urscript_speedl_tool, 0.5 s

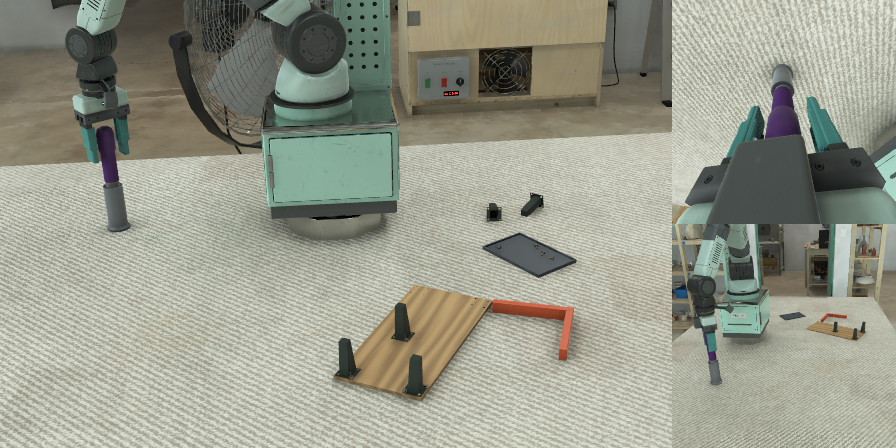R -483 675 1828, 0 100 1, 79 0 61, 56. Camera 840, -2 42 91, 100 4 0

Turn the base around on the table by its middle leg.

speedl(in_tool([0.002, 0.000, -0.081, 0.00, 0.00, 0.00]), a=5)
rq_move(103)
